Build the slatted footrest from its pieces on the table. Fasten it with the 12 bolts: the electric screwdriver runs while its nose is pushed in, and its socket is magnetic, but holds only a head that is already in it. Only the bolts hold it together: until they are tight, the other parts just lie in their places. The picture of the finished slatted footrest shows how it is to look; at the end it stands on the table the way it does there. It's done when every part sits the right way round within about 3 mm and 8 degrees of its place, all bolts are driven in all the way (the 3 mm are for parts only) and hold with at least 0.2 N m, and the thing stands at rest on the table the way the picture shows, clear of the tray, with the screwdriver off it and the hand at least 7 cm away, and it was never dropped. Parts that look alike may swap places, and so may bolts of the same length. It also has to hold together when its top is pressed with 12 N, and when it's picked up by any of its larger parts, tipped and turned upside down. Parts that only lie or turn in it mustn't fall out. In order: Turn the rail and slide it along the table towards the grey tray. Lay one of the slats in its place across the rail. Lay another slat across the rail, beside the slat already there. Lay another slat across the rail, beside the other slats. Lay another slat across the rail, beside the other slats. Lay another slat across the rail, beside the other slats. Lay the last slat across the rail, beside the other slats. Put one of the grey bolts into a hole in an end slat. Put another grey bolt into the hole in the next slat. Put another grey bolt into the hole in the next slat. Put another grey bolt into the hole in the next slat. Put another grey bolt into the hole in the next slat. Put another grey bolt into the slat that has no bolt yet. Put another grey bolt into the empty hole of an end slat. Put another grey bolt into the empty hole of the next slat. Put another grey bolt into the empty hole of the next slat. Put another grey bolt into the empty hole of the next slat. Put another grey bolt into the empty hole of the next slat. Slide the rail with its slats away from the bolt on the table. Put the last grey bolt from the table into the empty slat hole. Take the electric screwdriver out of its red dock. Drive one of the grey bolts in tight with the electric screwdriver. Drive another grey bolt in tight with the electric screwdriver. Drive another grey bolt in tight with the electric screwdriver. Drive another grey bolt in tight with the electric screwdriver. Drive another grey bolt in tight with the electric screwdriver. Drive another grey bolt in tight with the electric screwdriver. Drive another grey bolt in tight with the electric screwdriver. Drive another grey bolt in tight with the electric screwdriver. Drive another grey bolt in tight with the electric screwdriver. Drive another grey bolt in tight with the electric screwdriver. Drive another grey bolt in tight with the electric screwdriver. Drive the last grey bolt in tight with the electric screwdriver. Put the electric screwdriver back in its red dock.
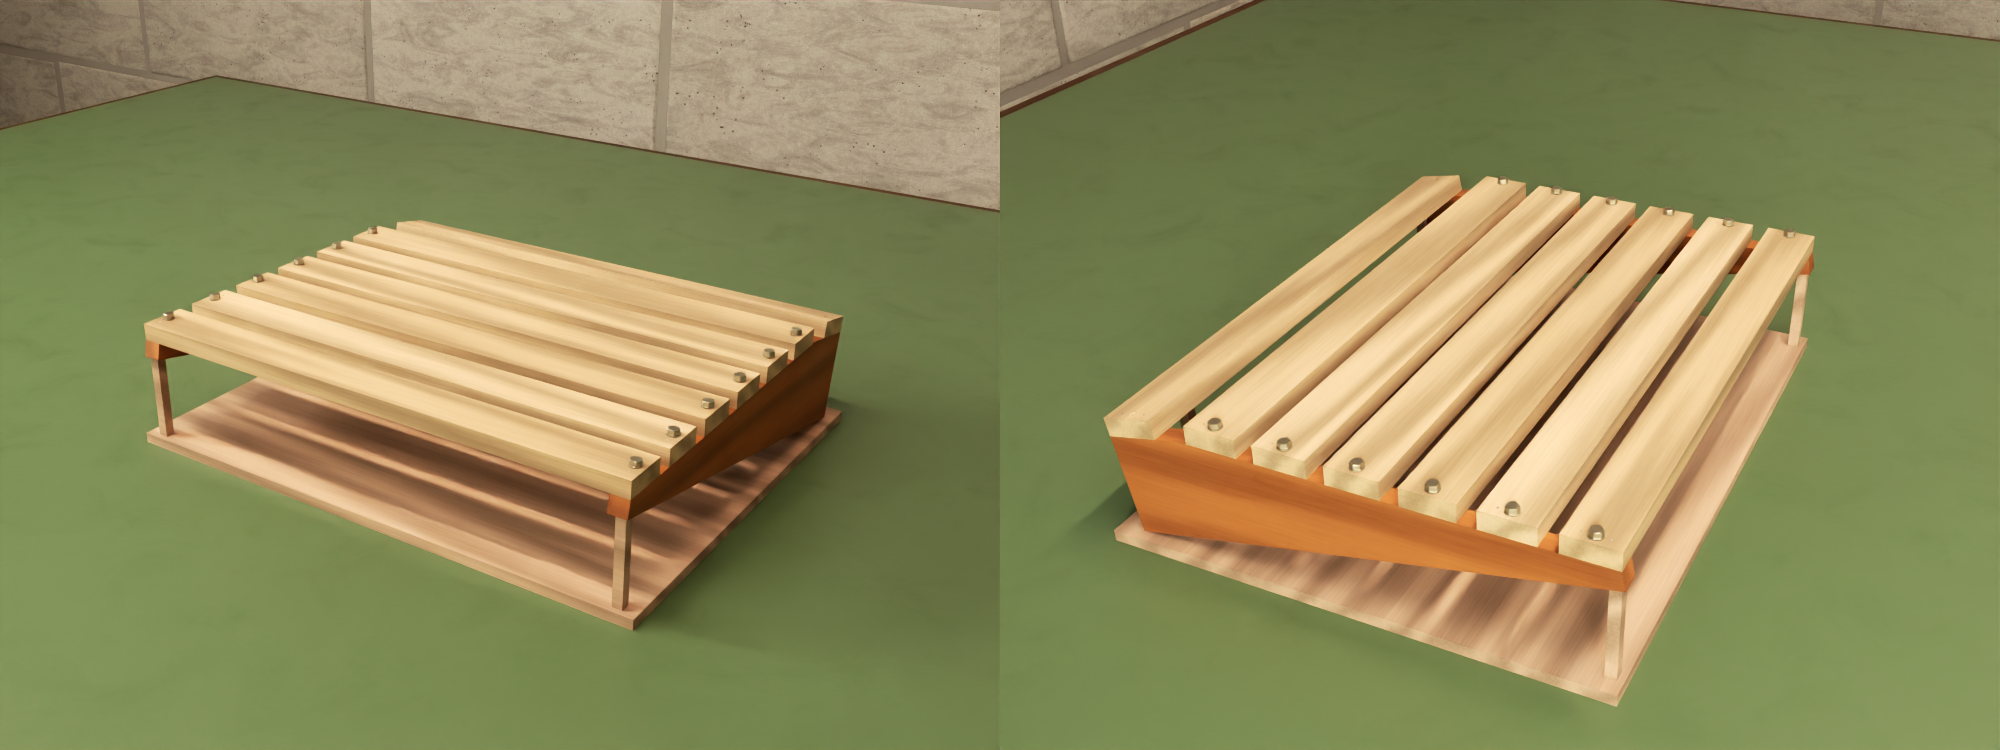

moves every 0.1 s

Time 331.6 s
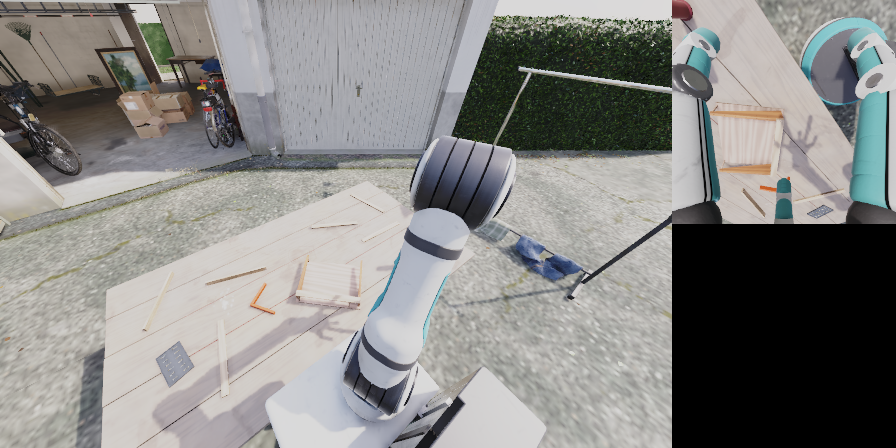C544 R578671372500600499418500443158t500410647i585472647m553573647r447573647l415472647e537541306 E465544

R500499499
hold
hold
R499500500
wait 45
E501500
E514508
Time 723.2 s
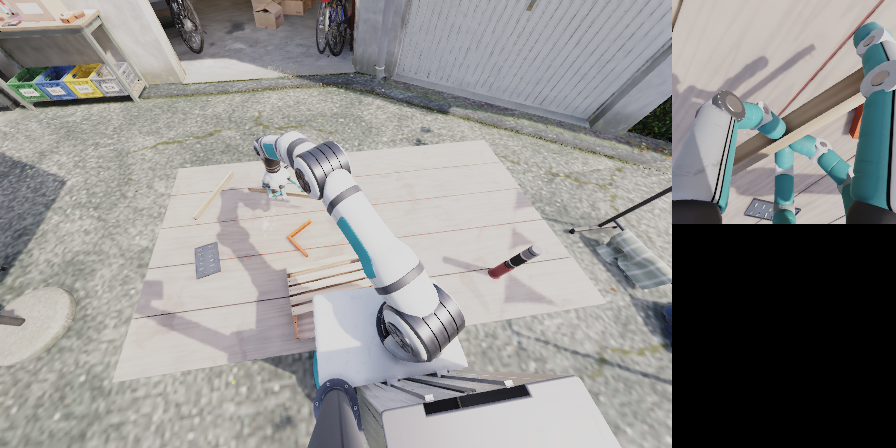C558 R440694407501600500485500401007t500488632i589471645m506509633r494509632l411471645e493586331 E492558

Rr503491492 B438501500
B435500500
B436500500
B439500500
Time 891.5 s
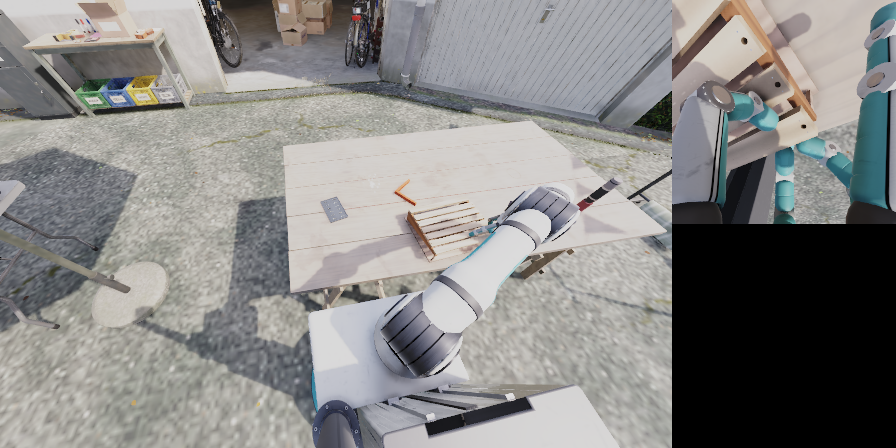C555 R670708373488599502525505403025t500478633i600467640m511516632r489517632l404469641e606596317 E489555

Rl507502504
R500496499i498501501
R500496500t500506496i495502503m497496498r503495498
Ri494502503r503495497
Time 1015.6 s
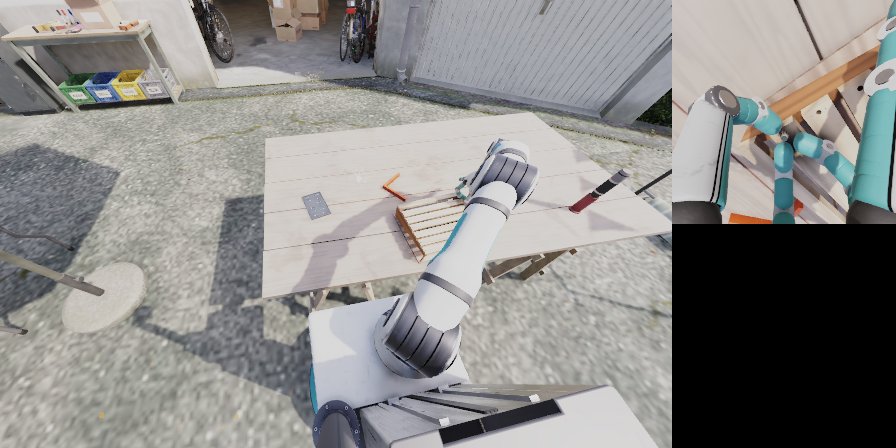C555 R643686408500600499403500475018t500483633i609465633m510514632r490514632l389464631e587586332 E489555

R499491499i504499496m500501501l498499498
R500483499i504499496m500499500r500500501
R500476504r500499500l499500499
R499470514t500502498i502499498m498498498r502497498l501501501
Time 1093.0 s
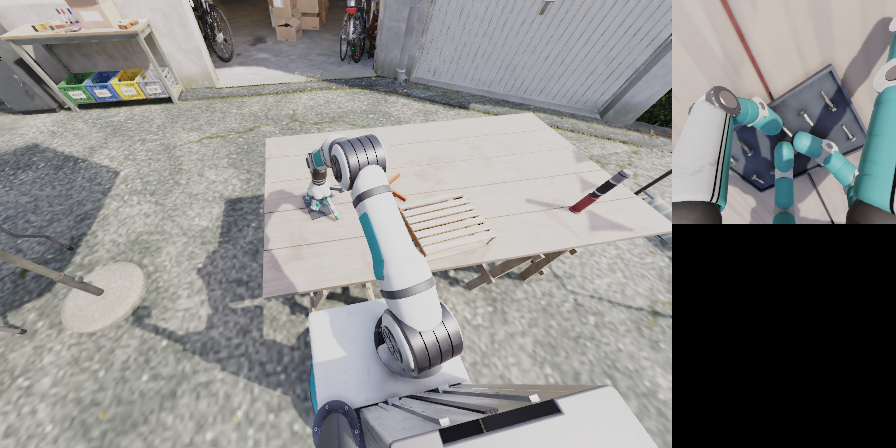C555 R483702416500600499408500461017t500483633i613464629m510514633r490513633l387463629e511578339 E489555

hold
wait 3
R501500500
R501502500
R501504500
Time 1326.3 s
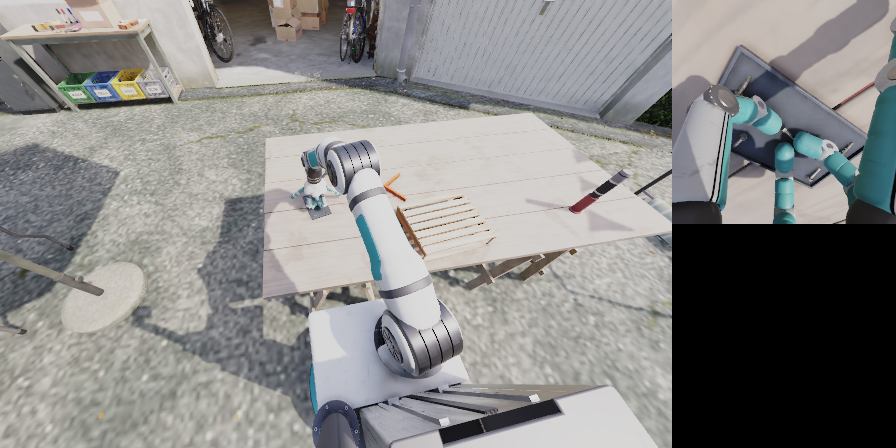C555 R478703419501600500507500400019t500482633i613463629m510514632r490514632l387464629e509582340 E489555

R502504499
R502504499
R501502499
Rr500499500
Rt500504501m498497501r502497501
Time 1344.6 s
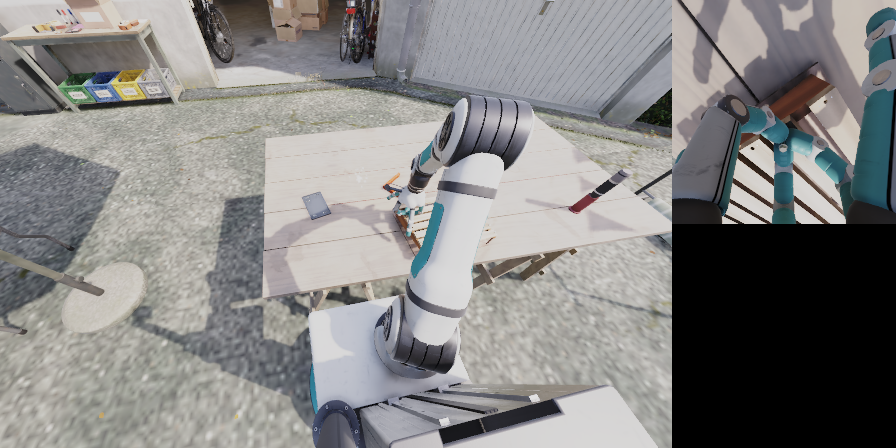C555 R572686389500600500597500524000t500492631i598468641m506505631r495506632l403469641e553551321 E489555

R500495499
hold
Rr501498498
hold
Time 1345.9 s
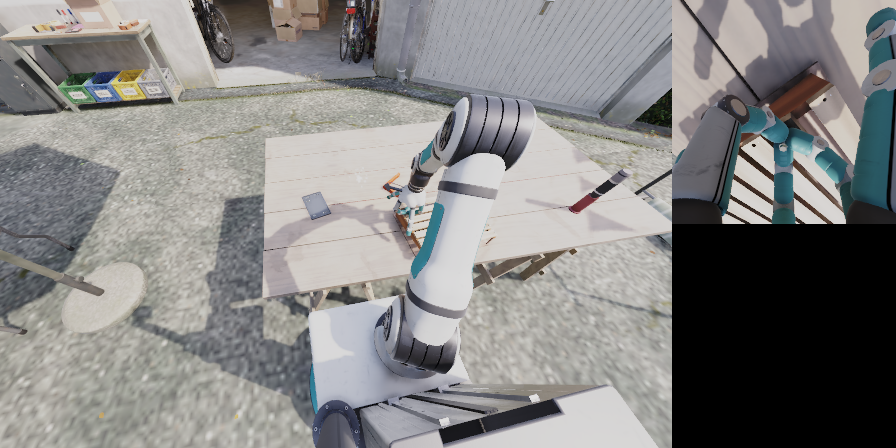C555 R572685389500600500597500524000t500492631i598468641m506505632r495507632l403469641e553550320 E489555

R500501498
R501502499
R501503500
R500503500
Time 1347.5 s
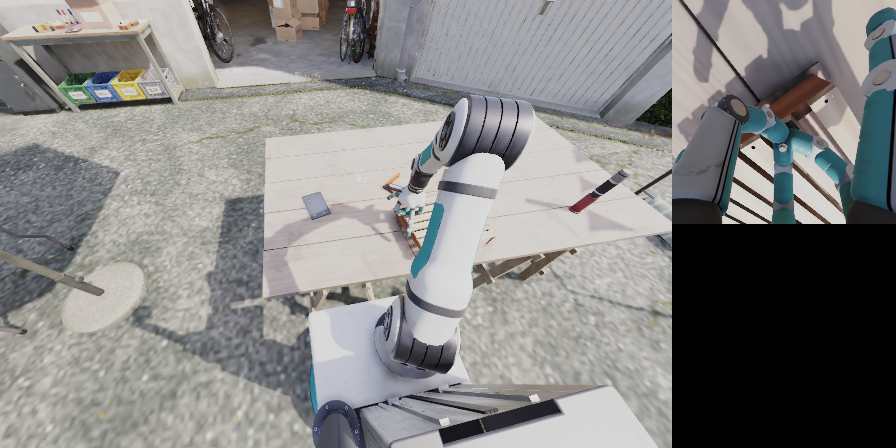C555 R572686389500600500597500524000t500492631i598468641m506505632r494507632l403469641e553550320 E489555

hold
R500498499
hold
hold
Rm499500500
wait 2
Rr502498498
hold
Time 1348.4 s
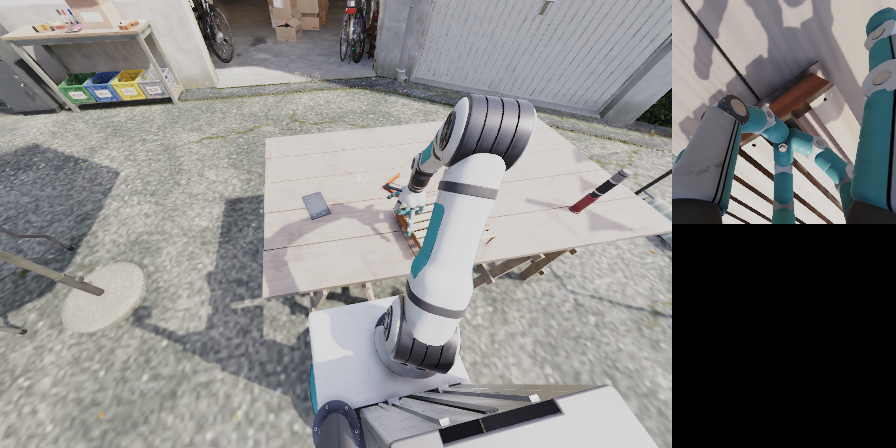C555 R572685389500600500597500524000t500492631i598468641m505505632r494507632l403469641e553550320 E489555

hold
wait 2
R499501499
R499502499
R499503499
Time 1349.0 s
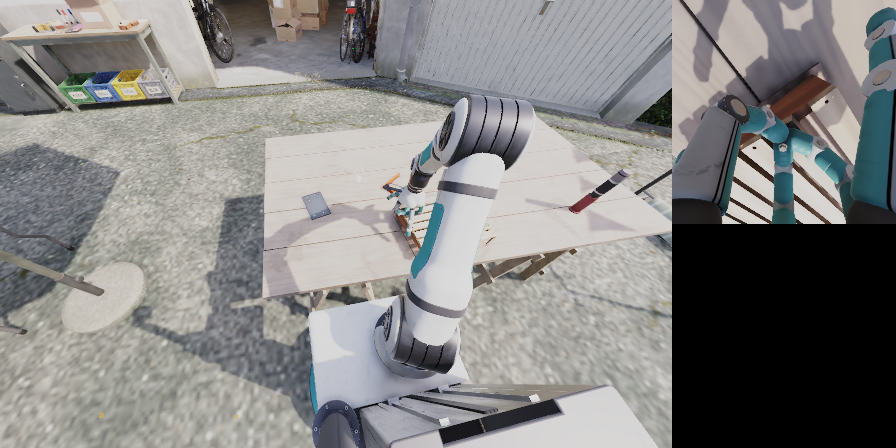C555 R571686389500600499597500524000t500492631i598468641m505505632r494507632l403469641e553550320 E489555

R500503499
hold
hold
hold
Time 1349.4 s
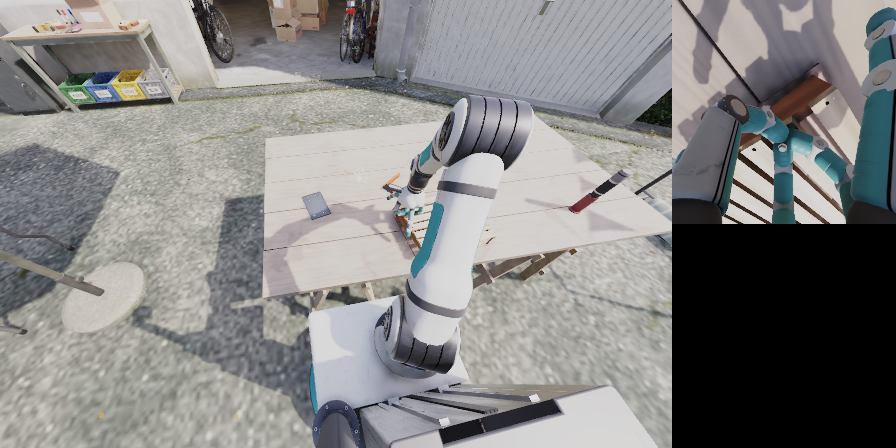C555 R571686389500600500597500524000t500492631i598468641m505505631r495507632l403469641e553551321 E489555

hold
hold
hold
hold
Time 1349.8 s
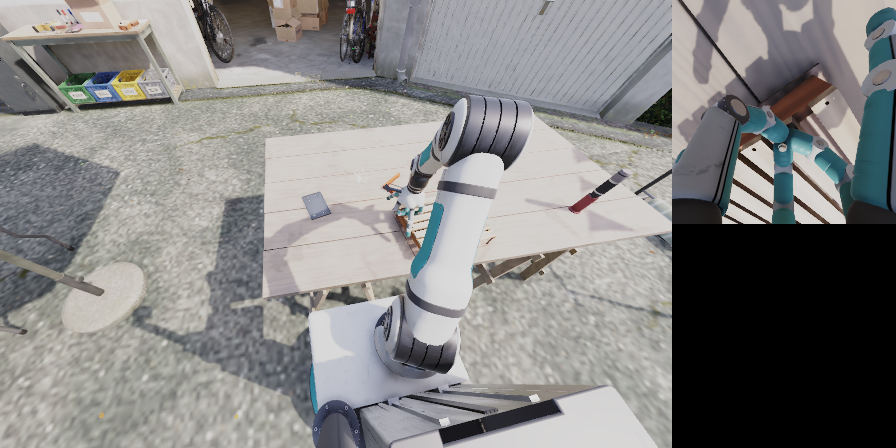C555 R571686389500600500597500524000t500492631i598468641m505505631r495506632l403469641e553551321 E489555

Rr502499499
hold
Rr501499499
Rt500501500r501500500
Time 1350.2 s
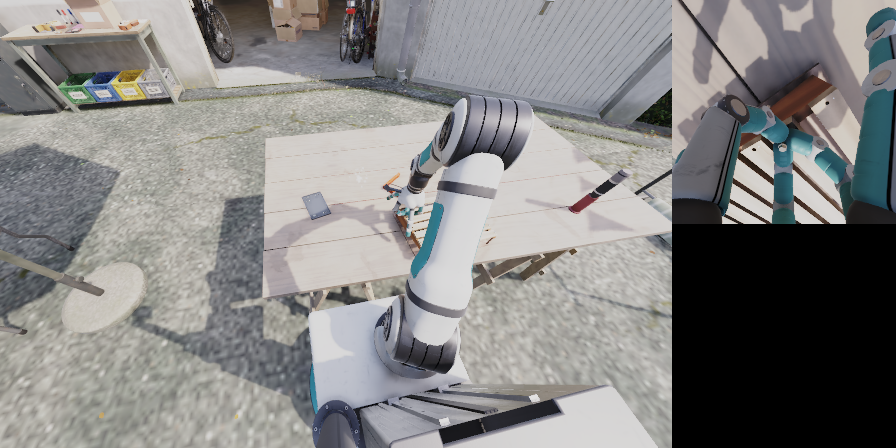C555 R571686389500600500597500524000t500492631i598468641m505505631r494507632l403469641e553551321 E489555

Rt500499500m500501500r500501500
Rm501501500
Rt500499500r499501500
Rt500498500m501502500r499502500
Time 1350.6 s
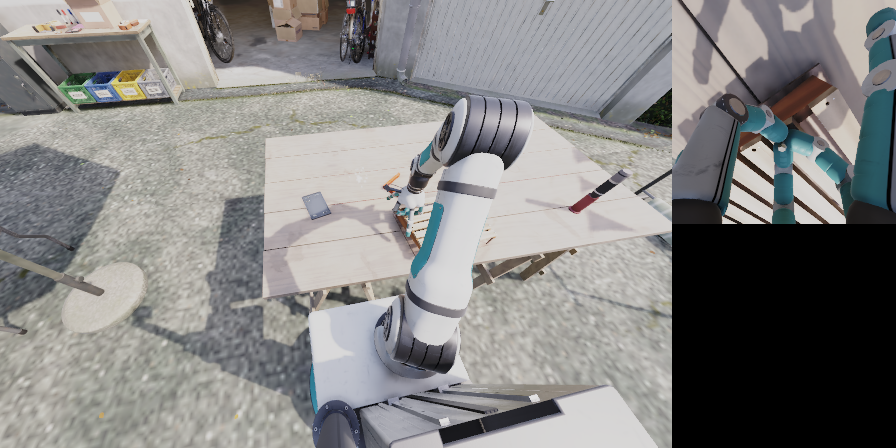C555 R571686389500600499597500524001t500491631i598468641m506505631r494507631l403469641e553551321 E489555

Rt500496500m502503500r497503500
Rt500492501i505498497m504506501r496506501l495498497
Rt500491502i510497493m504506502l490497493
Ri510497493m503506502r497505502l488496491
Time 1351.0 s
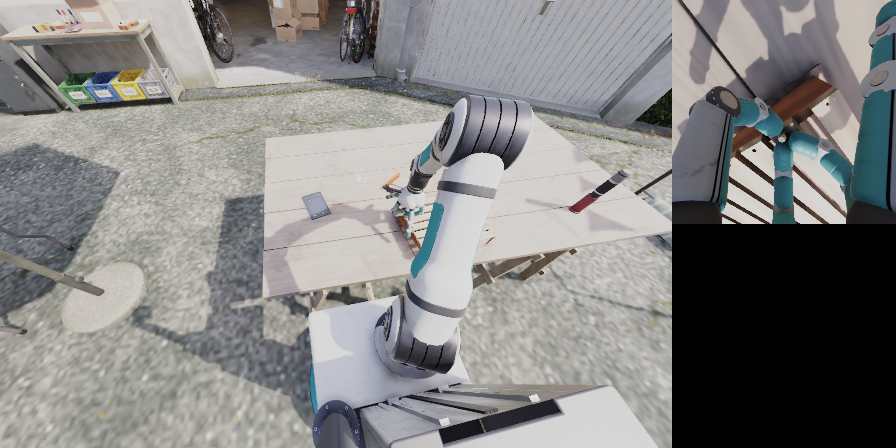C555 R571686389500600499597500524013t500483632i605466636m508510630r492511631l397467637e553551321 E489555

Rt500499501m502505503r498504503l490497492
Rt500501500i504499497m502505503r498504503l493498494
Ri505498495r498504503
R500498500m502504503
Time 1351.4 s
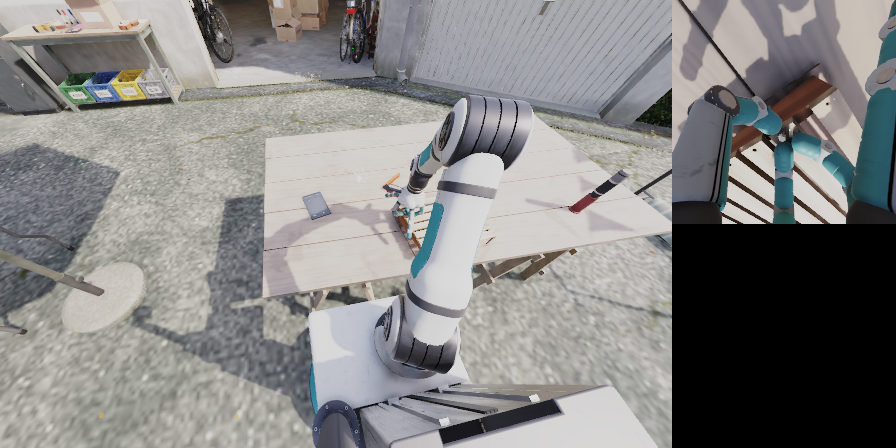C555 R571686389500600500597500524016t500483633i609464632m509513631r491513632l388464630e553550320 E489555

R500495500i504499496m502504503r498504503l499499499
R501487499
R501479496t500502500m499499500r501499500
R500473487t500502499i503499497m498497498r501497498
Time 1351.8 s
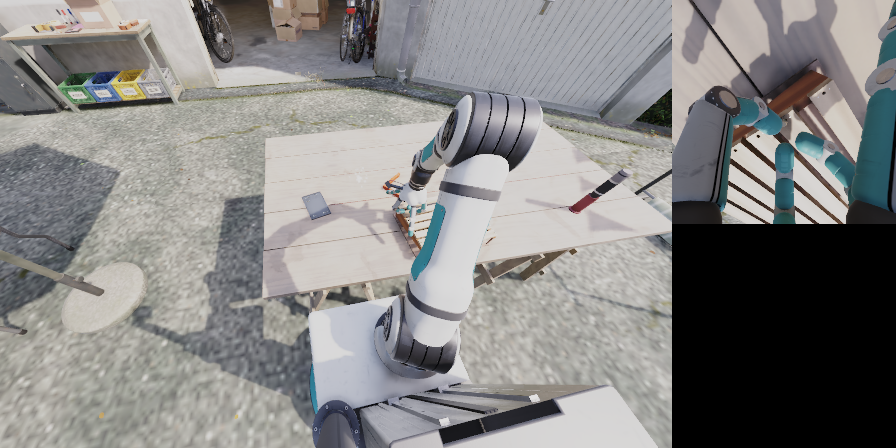C555 R571680388500600500597500524019t500484633i610465632m510515634r490515634l388463629e553548317 E489555

R500471480t500503498i500499500m498496497r502496497l505502504
R500480484i498501502m498496497r502496497l506502505
Rt500502499i497501503m499498499l506502505
R500500499i496501503l505502504
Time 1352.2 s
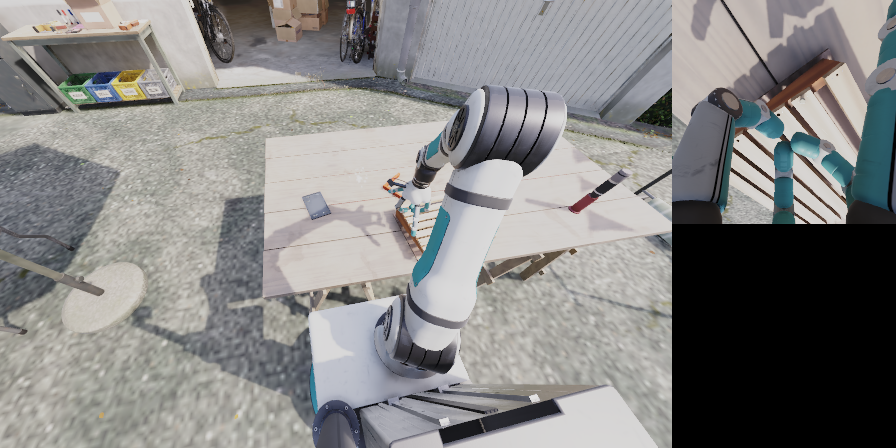C555 R571674383500600500597500524012t500487631i607465634m508511631r492511631l393465634e551543310 E489555

Rl505502504
Rt500498502i506498494m500501502r500501502l494498495
hold
Ri507498494m500501501
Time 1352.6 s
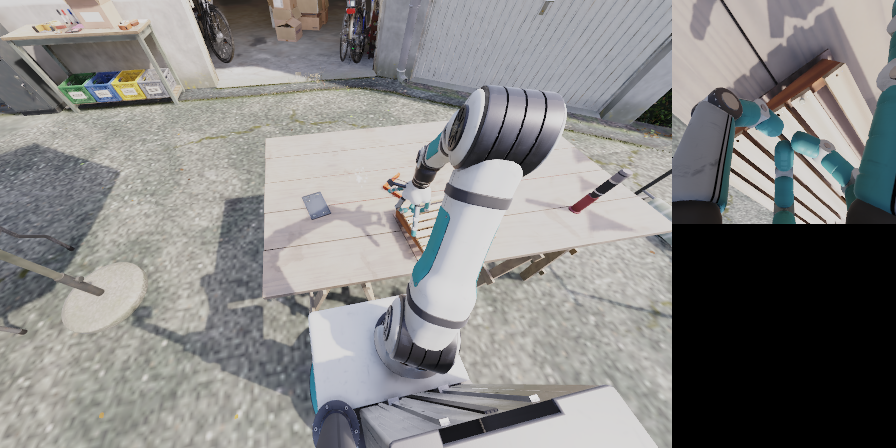C555 R571674383500600500597500524014t500485632i611464631m508512633r492512632l390464631e551543310 E489555

Rl496499497
hold
hold
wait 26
R498498500500498500500
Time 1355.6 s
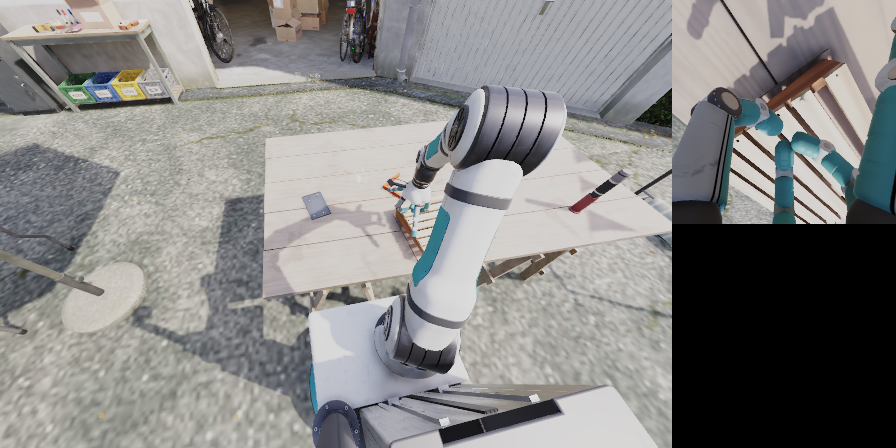C555 R571674383500600500597500524014t500485633i613463629m508512633r491512633l387463629e551543310 E489555

R494497503500493500500
R486496506500487500500
R476495509500479500500
R467495513500471500500
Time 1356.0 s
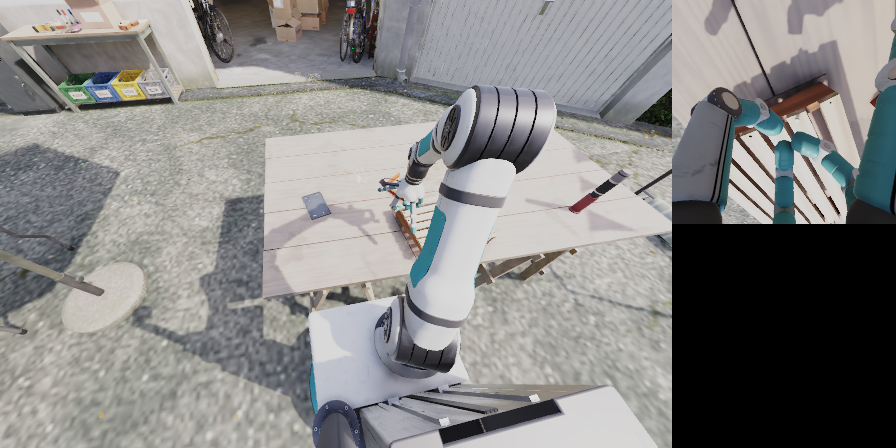C555 R565672386500600499591500542014t500485633i613463629m508512633r491512633l387463629e549543311 E489555

R458495516500464500500
R453496518500459500500
R452497520500457500500
R453499520500456501500
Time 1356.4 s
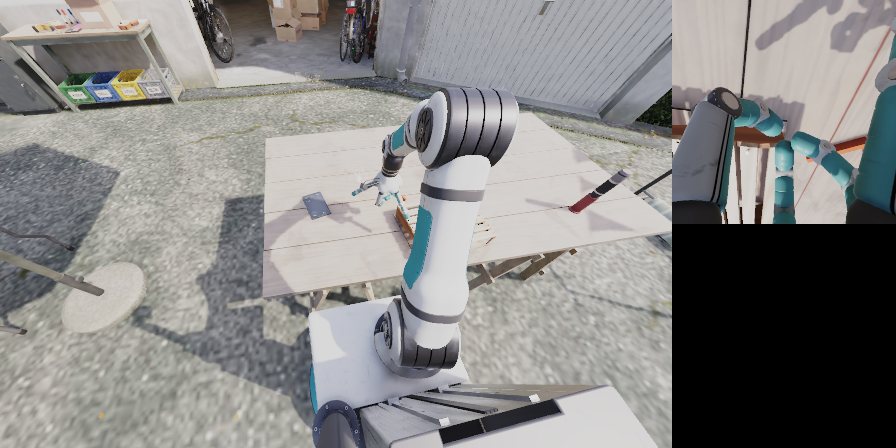C555 R544671395501600499546500589014t500485633i613463629m508512633r492512633l387463629e542545315 E489555

R454499519500456501500
R454498518501457501500
R453499519501457501500
R453499520500457500500
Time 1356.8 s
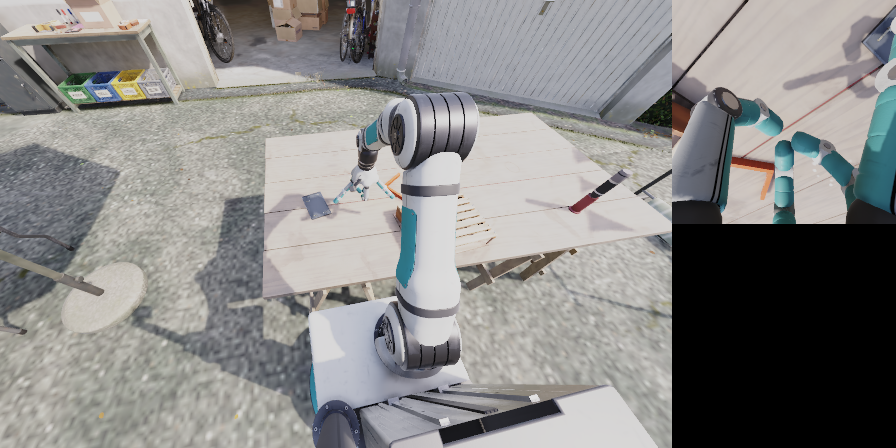C555 R524671404501600499484501599014t500485633i613463629m508512633r492512633l387463629e534549320 E489555

R453499521500456500500
R453498520500456501500
R453499520500457501500
R453501520500457501500
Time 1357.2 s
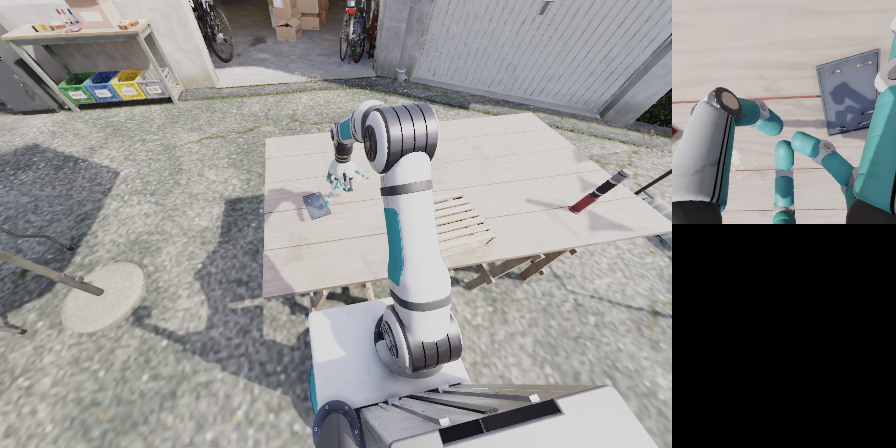C555 R504671413501600499428501569014t500485633i613463629m508512633r492512633l387463629e525556327 E489555

R453504520500457501500
R455509519501459501500
R457515518501461501500
R461521516501463500500
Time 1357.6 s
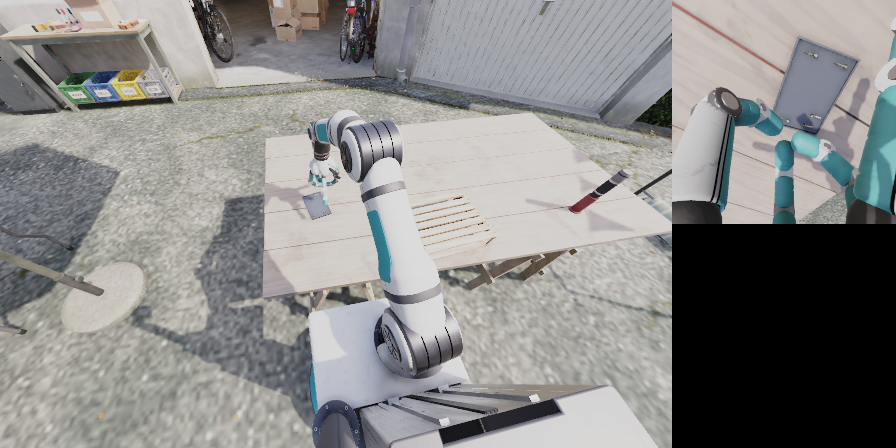C555 R485676422501600499401501516014t500485633i613463629m508512633r492512633l387463629e516567334 E489555

R464527515501465500500
R468530513500469501500
R472528511500474501500
R478523509501479501500
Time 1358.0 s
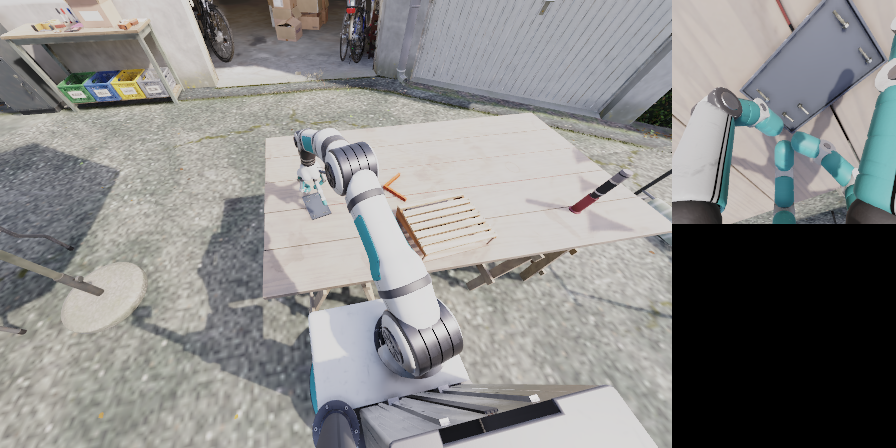C555 R472688427501600499404501473014t500485633i613463629m508512633r492512633l387463629e508584340 E489555

R484516506501485501500
R491509503501492501500
R497503501501497500500
hold
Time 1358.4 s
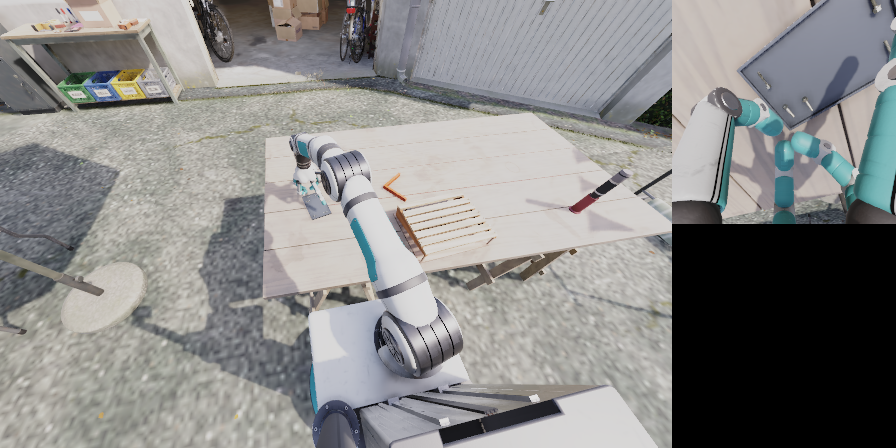C555 R468692429501600500407501462014t500485633i613463629m508512633r492512633l387463629e506590342 E489555

hold
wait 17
Rt500499500m501500500r499501500
R502504495m501501500
R503510491499501500500
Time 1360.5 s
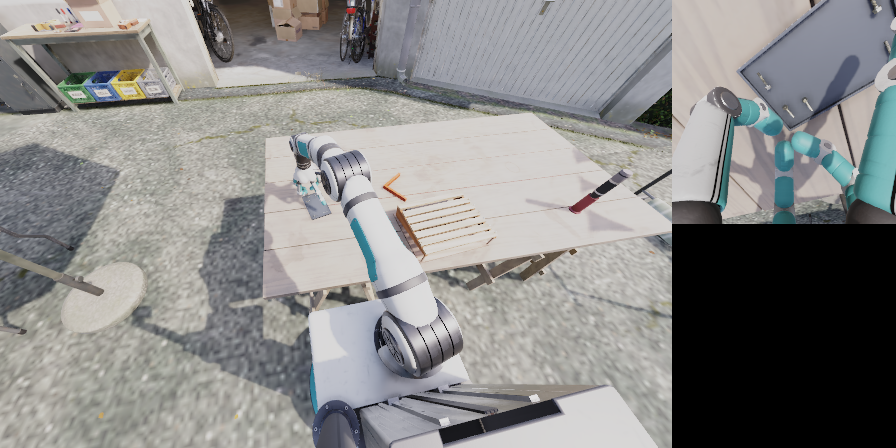C555 R468693428501600500407501462015t500484633i613463629m509512633r491513633l387463629e505590342 E489555

R504516487
R504520485499501500500
R503517488499501500500
R502511494
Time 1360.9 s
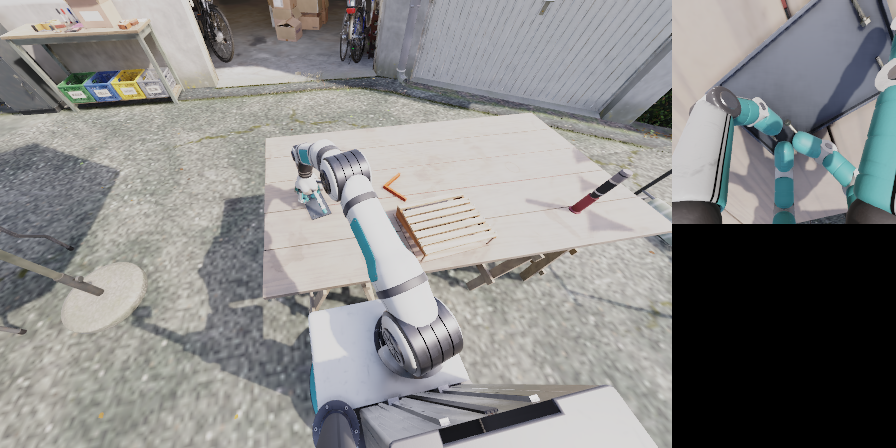C555 R469700424501600498407500464016t500484633i613463629m509513633r491513633l387463629e505590342 E489555

R501505498
hold
R501499499
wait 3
R501500499
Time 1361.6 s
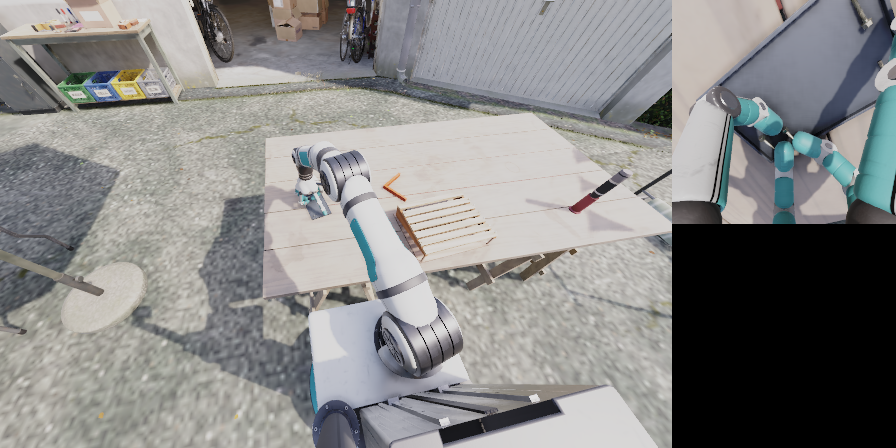C555 R469702423501600498407500464016t500484633i613463629m509513633r491513633l387463629e505590342 E489555

R501502499
R501504499
R501504499
R501503499
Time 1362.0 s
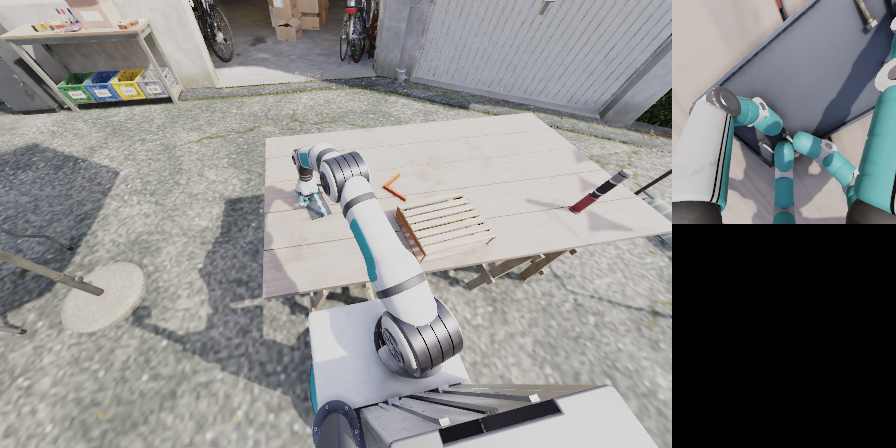C555 R469704423501600498407500464016t500484633i613463629m509513633r491513632l387463629e505591342 E489555

hold
Rt500503500m498497500r501498501
R501502499t500502499i499500501m499499499r500499500
Rt500504498i497501502m498498499r501498499l502501502
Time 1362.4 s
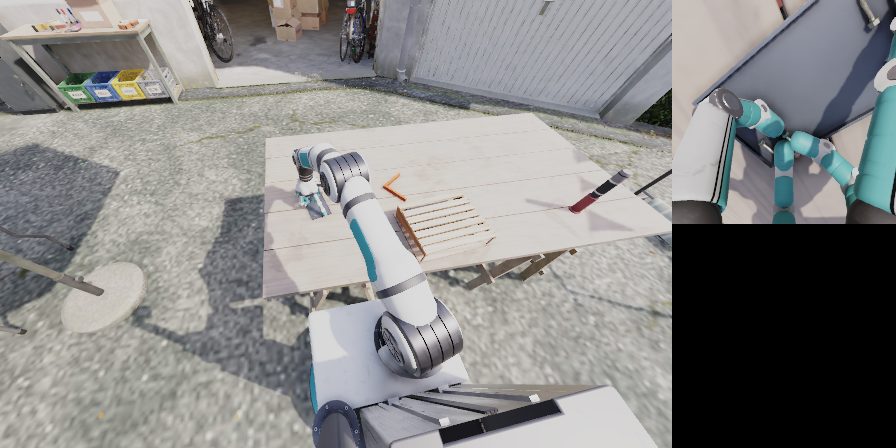C555 R469704423501600498407500464012t500486632i613463629m508511632r492511632l387463629e505591342 E489555

Rt500505496i494502505m497496497r503497497l506502505
Ri494502505l507502506
R501502499t500502499i494502505m498498499r502498499l506502505
Rt500500501m499500500r501499500l506502505
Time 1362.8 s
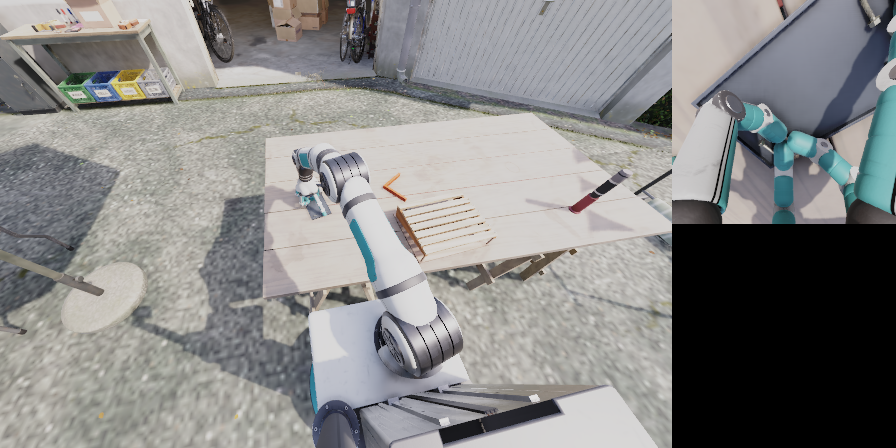C555 R469704423501600498407500464006t500490629i610464631m507508630r493509630l392465633e505592342 E489555

Ri494502505l506502505
hold
Ri494502505l504501503
R501502498l503501502
hold
R501501498l504501503
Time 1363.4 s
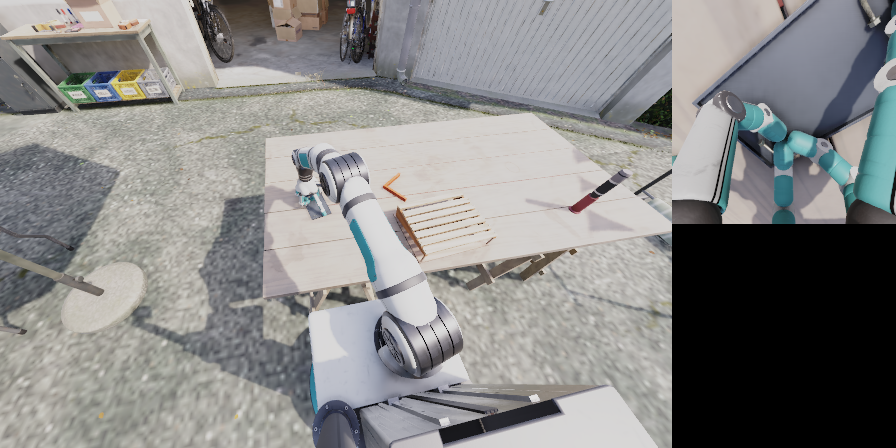C555 R469704423501600498407501464006t500490630i609464632m507509631r493509631l393465634e505592342 E489555

R501497498l506502504
R501493498i494502505
R501488498i494502505m499499500l506502504
R501486499i495502503l504501503
